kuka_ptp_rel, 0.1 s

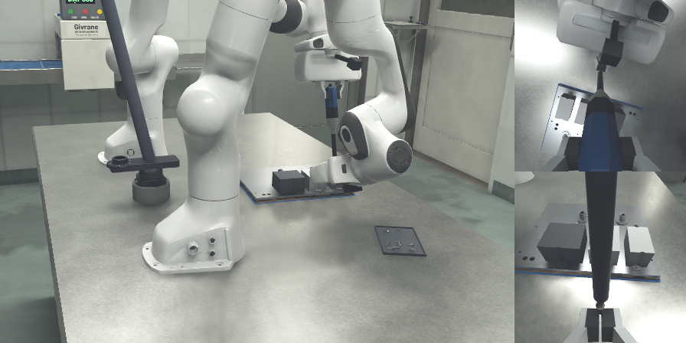R joints -32 18 28 149 74 58 19, 435 -236 101, 0 89 -45, 100 0 0, 2. L joints 59 13 -7 111 16 44 -33, 434 -168 297, 1 -28 -96, -97 -23 6, 30. Camera -304 -1487 591, 36 88 -32, 93 -37 3

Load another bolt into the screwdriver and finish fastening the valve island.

R: GRIP(0.0)
L: PTP_REL {A1 -0.02, A2 0.14, A3 0.02, A4 -0.05, A5 0.04, A6 -0.09, A7 -0.04}
L: GRIP(0.0)
